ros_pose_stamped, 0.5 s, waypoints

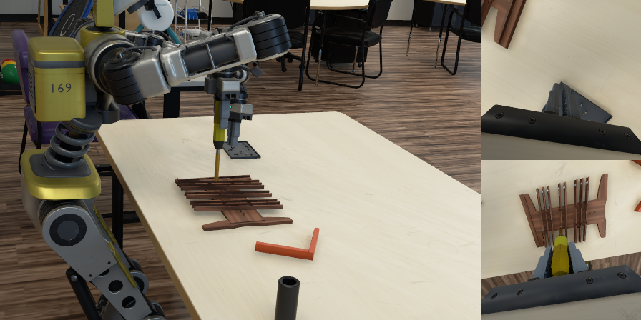R 333 -38 974, 0 0 -100, 1 -100 0, 31. L 483 241 815, -11 -20 -97, -26 95 -16, 8. Base. Camera -263 -1587 1481, 37 86 -34, 93 -37 7
right_pose: {position: {x: 0.3332, y: -0.0383, z: 0.9737}, orientation: {x: 1.000, y: 0.004, z: -0.001, w: 0.002}}
right_gripper: {position: 0.0307}
left_pose: {position: {x: 0.4834, y: 0.2412, z: 0.8147}, orientation: {x: 0.126, y: -0.985, z: 0.092, w: 0.070}}
left_gripper: {position: 0.0080}
base: {forward: 0.0000, left: 0.0000, turn_left: 0.000}

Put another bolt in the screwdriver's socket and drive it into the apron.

right_pose: {position: {x: 0.3330, y: -0.0382, z: 0.9744}, orientation: {x: 1.000, y: 0.003, z: -0.001, w: 0.002}}
right_gripper: {position: 0.0207}
left_pose: {position: {x: 0.5433, y: 0.3202, z: 0.8026}, orientation: {x: -0.003, y: -1.000, z: 0.000, w: -0.002}}
left_gripper: {position: 0.0090}
base: {forward: -0.0001, left: 0.0000, turn_left: 0.000}
